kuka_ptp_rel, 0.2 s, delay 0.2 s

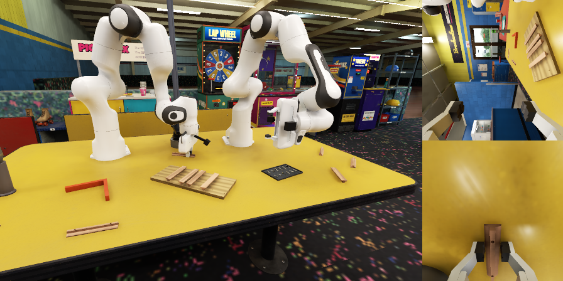R joints 53 23 12 151 -35 8 39, 177 21 17, 0 0 -100, 87 -50 0, 22. L joints -17 16 -2 140 73 98 -67, 470 282 216, 0 -100 0, 0 0 -100, 80. Camera 1155 -174 401, -91 29 -30, 30 95 1

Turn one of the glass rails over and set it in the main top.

R: GRIP(0.0)
